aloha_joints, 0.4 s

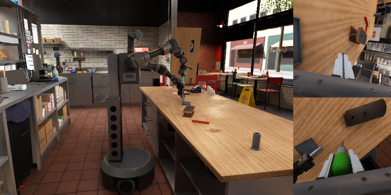R joints 114 -7 -114 75 -70 28 17, 556 13 1038, 3 -2 -100, -42 -91 0, 35. L joints 76 36 -113 74 -14 39 -50, 588 148 841, 1 -84 -54, -25 -52 82, 2. Torso joints 741. Base. Camera 177 -1950 1272, 1 98 -19, 100 -1 0
[1.324, 0.637, -1.967, 1.288, -0.245, 0.679, -0.879, 0.02, 1.995, -0.125, -1.994, 1.309, -1.228, 0.493, 0.290, 0.32, 0.741, 0.000, 0.000, 0.000]

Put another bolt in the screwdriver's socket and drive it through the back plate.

[1.263, 0.637, -2.038, 1.290, 0.097, 0.771, -1.552, 0.00, 1.984, -0.196, -2.000, 1.228, -1.231, 0.515, 0.285, 0.00, 0.741, 0.000, 0.000, 0.000]
